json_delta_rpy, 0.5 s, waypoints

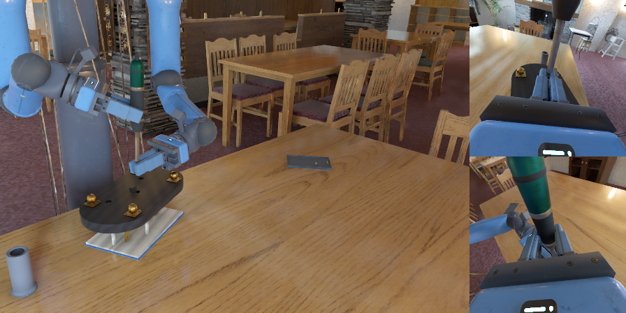R 437 -43 297, 39 82 -41, 90 -43 0, 30. L 435 -48 166, 25 -96 -15, -97 -26 1, 9. Base. Camera 1291 -403 573, -74 55 -38, 58 81 3

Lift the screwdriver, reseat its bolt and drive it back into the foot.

{"right": {"position": {"x": -0.5, "y": 0.0, "z": -0.2}, "rotation": {"roll": 0.1, "pitch": 0.0, "yaw": 0.0}, "grip": 0.00}, "left": {"position": {"x": -0.6, "y": 0.0, "z": 0.3}, "rotation": {"roll": 0.2, "pitch": -0.2, "yaw": 0.0}}}
